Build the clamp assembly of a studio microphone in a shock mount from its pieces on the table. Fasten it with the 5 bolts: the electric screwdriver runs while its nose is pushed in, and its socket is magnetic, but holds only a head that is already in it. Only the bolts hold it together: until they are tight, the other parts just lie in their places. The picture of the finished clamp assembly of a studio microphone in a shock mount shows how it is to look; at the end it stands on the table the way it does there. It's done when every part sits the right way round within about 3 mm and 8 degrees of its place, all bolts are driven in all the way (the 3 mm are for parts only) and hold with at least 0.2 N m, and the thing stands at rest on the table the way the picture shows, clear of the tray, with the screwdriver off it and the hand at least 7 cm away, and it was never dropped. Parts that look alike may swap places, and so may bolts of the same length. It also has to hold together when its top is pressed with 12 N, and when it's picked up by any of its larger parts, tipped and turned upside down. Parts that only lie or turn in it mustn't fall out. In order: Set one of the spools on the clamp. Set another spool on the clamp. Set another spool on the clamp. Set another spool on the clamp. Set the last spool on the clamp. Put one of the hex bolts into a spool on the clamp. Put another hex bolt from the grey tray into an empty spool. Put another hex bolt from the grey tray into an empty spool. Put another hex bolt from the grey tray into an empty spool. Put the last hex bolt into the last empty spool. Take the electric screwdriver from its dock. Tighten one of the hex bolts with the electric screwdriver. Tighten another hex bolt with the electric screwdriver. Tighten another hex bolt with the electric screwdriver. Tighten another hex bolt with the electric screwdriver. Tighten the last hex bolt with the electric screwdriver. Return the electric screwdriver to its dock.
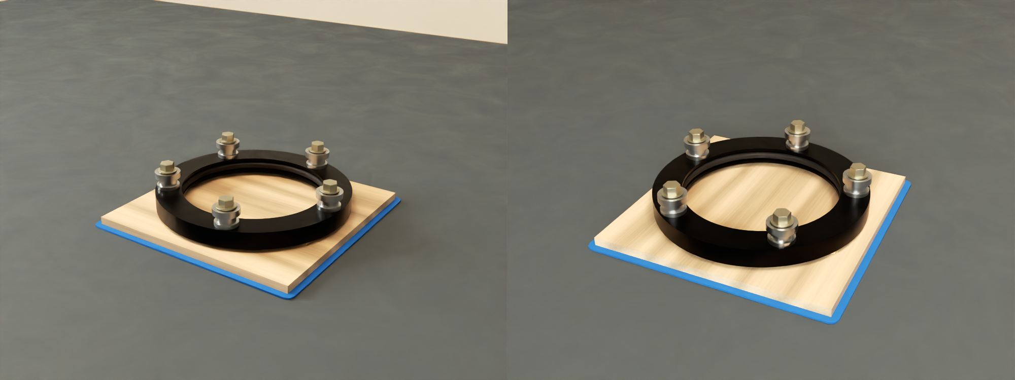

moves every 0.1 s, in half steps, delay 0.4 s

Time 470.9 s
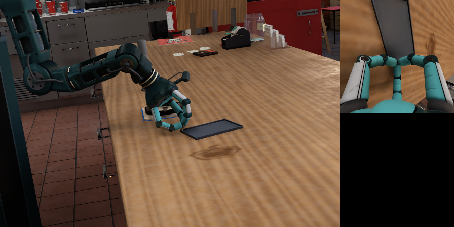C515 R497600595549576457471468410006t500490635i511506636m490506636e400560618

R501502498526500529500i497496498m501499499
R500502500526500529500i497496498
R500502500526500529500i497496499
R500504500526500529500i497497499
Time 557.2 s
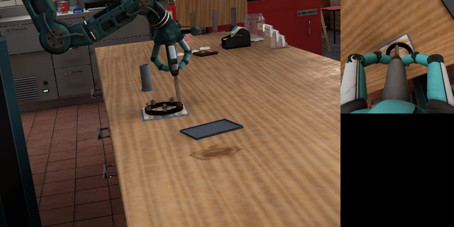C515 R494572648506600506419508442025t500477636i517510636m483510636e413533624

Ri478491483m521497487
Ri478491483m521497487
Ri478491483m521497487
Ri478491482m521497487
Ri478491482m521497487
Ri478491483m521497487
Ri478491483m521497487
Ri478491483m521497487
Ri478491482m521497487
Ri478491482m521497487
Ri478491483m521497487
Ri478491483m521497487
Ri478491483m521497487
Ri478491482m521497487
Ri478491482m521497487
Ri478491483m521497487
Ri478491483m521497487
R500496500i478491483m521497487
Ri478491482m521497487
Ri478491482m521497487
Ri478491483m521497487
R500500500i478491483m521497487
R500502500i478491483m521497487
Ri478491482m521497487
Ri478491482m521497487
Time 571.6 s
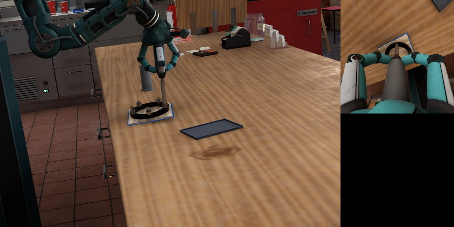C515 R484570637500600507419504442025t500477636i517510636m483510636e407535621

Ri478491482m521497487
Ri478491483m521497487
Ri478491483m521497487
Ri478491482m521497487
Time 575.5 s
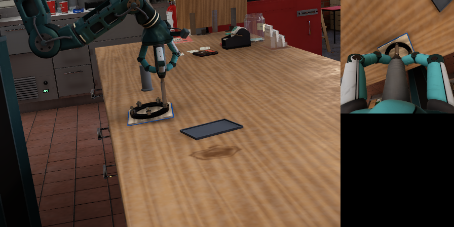C515 R484570637500600507419504442025t500477636i517510636m483510636e407535621

Ri478491483m521497487
Ri478491483m521497487
Ri478491482m521497487
Ri478491482m521497487
Ri478491483m521497487
Ri478491483m521497487
Ri478491483m521497487
Ri478491483m520497487
R500498500i478491482m520497487
R500500502498500500500i478491482m521497487
R501502504496500499500i478491483m521497487
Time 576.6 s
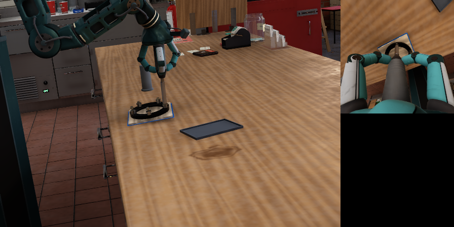C515 R484570637500600507419504442025t500477636i517510636m483510636e407535621

R499502504i478491483m520497487
R499502506498500500500i478491483m520497487
R499504506496500501500i478490482m521497487
R499504504496500499500i478490482m520497487
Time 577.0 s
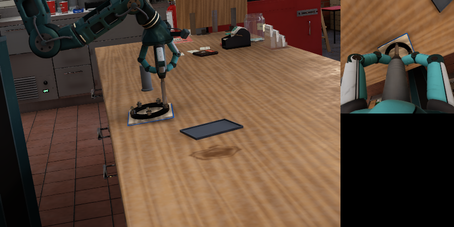C515 R484571637500600506419504442025t500477636i517510636m483510636e407535621

R499502504i478491483m520497487
R499502504498500500500i478491483m520497487
R499502502496500501500i478490483m520497487
R499500502i478490482m520497487
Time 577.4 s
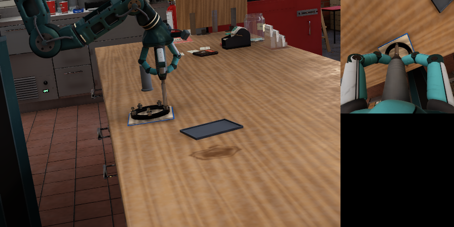C515 R484572638501600503419502442025t500477636i517510636m483510636e407535621

R499500502498500499500i478490482m520497487
R500500502i478491483m520497487
R500500502i478491483m521497487
Ri478490482m521497487
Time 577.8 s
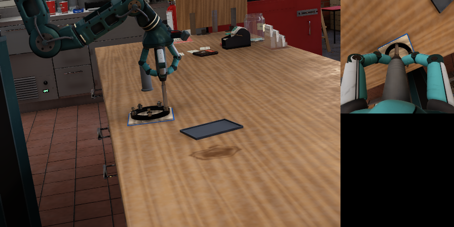C515 R484573639501600501419501442025t500477636i517510636m483510636e407535622

Ri478491483m520497487
Ri478491483m520497487
Ri478491483m520497487
Ri478490483m520497487
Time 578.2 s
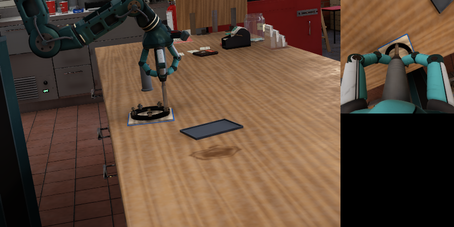C515 R484574639502600500419501442025t500477636i517510636m483510636e406535622

Ri478490483m520497487
R500500500500500500500i478491483m520497487
Ri478491483m520497487
Ri478490482m520497487
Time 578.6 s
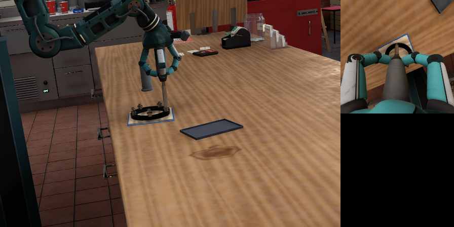C515 R485574639501600500419501442025t500477636i517510636m483510636e407535622

Ri478490482m520497487
Ri478491483m520497487
Ri478491483m520497487
Ri478490483m520497487
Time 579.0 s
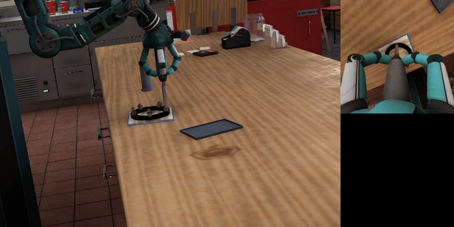C515 R485574639501600499419501442025t500477636i517510636m483510636e407535622

Ri478490482m520497487
Ri478490483m520497487
Ri478491483m520497487
Ri478491483m520497487
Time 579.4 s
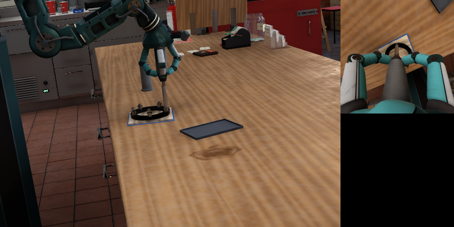C515 R485574639501600499419501442025t500477636i517510636m483510636e407535622

Ri478490483m520497487
Ri478490483m520497487
Ri478490483m520497487
Ri478491483m520497487
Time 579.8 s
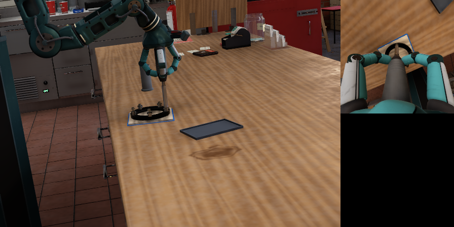C515 R485574639501600499419501442025t500477636i517510636m483510636e407535622

Ri478491483m520497487
Ri478490483m520497487
Ri478490483m520497487
Ri478490483m520497487
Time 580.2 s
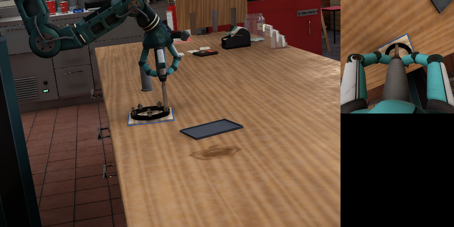C515 R485574639501600499419501442025t500477636i517510636m483510636e407535622

Ri478491483m520497487
Ri479491483m520497487
Ri478490483m520497487
Ri478490483m520497488
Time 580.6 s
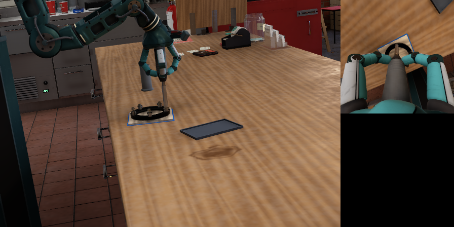C515 R485574639501600499419501442025t500477636i517510636m483510636e407535622

Ri478490483m520497487
Ri478490483m520497487
Ri479490483m520497487
Ri479490483m520497487
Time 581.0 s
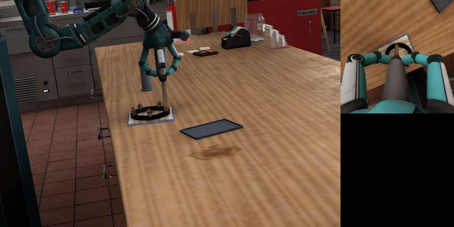C515 R484574639501600499419501442025t500477636i517510636m483510636e407535622

Ri478490483m520497487
Ri478490483m520497488
Ri478490483m520497487
Ri479490483m520497487
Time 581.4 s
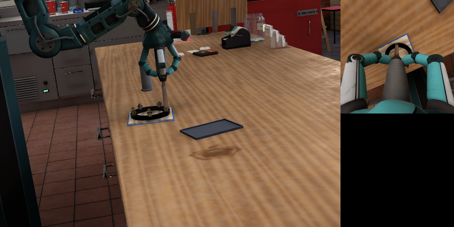C515 R485574639501600499419501442025t500477636i517510636m483510636e407535622

Ri479490483m520497487
Ri478490483m520497487
Ri478490483m520497488
Ri478490483m520497487
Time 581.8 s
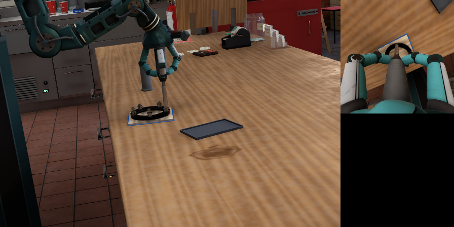C515 R485574639501600499419501442025t500477636i517510636m483510636e407535622

Ri479490483m520497487
Ri479490483m520497487
Ri478490483m520497488
Ri478490483m520497488
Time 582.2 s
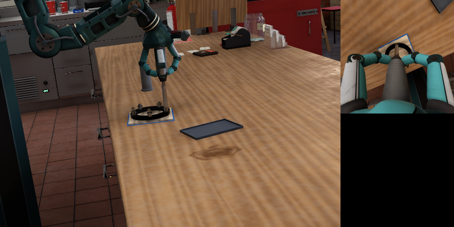C515 R485574639501600499419501442025t500477636i517510636m483510636e407535622

Ri479490483m520497487
Ri479490483m520497487
Ri479490483m520497487
Ri478490483m520497488
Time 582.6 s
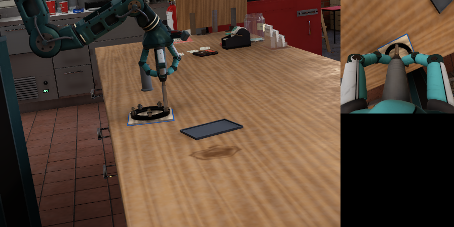C515 R485574639501600499419501442025t500477636i517510636m483510636e407535622

Ri478490483m520497488
Ri479490483m520497487
Ri479490483m520497487
Ri478490483m520497487
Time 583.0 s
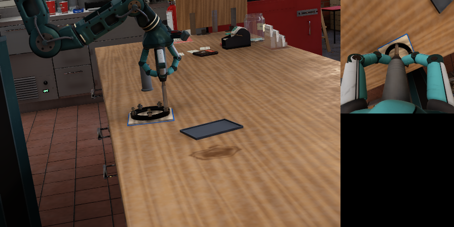C515 R485574639501600499419501442025t500477636i517510636m483510636e407535622

Ri478490483m520497488
Ri479490483m520497488
Ri479490483m520497487
Ri479490483m520497487
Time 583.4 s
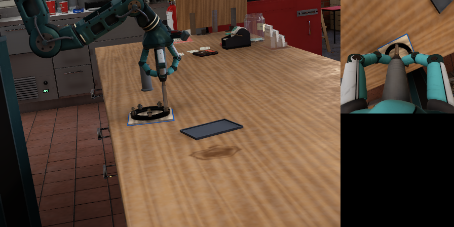C515 R485574639501600499419501442025t500477636i517510636m483510636e407535622

Ri478490483m520497488
Ri478490483m520497488
Ri479490483m520497487
Ri479490483m520497487
